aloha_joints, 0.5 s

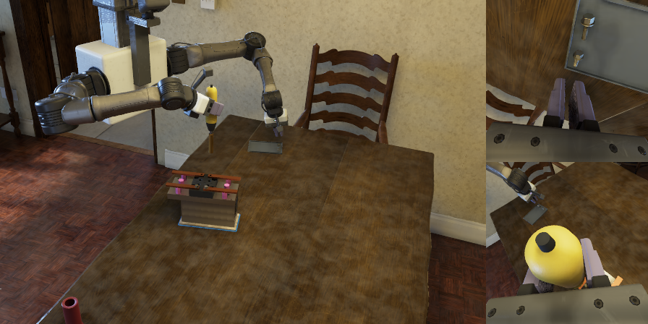R joints 106 45 -91 97 -42 45 -39, 559 -91 405, 15 87 -47, 98 -17 0, 35. L joints 103 73 -126 113 -113 77 -9, 430 471 64, 6 31 -95, -81 -54 -23, 10. Torso joints 490. Base. Camera 1515 -1132 1046, -54 67 -51, 77 64 4
[1.798, 1.279, -2.203, 1.979, -1.966, 1.337, -0.159, 0.10, 1.858, 0.789, -1.590, 1.693, -0.741, 0.792, -0.689, 0.38, 0.490, 0.000, 0.000, 0.000]

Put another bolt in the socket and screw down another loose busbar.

[1.748, 1.250, -2.192, 1.918, -1.907, 1.305, -0.217, 0.11, 1.873, 0.784, -1.589, 1.682, -0.733, 0.804, -0.684, 0.22, 0.482, 0.000, 0.000, 0.000]
